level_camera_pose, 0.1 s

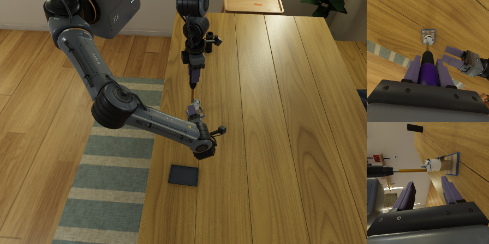R 42 808 614, -13 31 94, 31 92 -26, 60. L 40 669 697, 0 100 0, 24 0 -97, 35. Base. Camera 918, 0 81 58, 100 0 0
R510702403487531594531592474060 L510667424500600500524500403035 B500500500

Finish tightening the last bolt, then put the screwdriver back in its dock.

L510669424500600500524500403025
